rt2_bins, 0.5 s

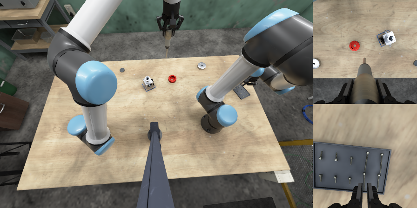R 358 -738 55, 1 1 -100, 89 46 1, 7. L 493 -109 413, 0 0 -100, 0 100 0, 38. Camera -103 -4 839, 38 -2 -92, -6 -100 0

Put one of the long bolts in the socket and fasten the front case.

0 127 128 109 128 128 126 229 128 128 128 128 128 128 172
